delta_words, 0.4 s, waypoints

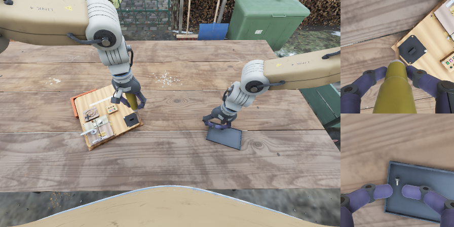R 195 581 303, -12 99 3, 96 12 -24, 12, tips 0 -14 130, 0 14 131. L -143 455 332, 1 100 0, -98 1 18, 22, tips 0 18 145, 0 -20 146. Base. Head 0 57. Camera 598, 0 84 54, 100 0 0

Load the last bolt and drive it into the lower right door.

R left 1 tipright 1 close 1t500501500i500500500 L left 1 down 13 near 1 tipaway 0 close 14t500469484i500544473 E497500
